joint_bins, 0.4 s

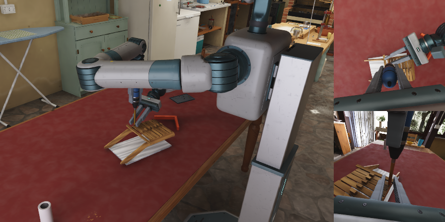R joints 51 29 -80 89 -60 36 -74, 546 84 863, -8 91 -41, 100 9 -1, 27. L joints 81 27 -84 110 82 -94 66, 548 79 989, 1 0 -100, -28 -96 -1, 36. Torso joints 774. Camera -262 1065 1594, 48 -75 -46, -82 -56 6

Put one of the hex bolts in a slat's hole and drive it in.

128 128 128 128 128 128 128 53 128 129 128 128 128 128 127 0 128
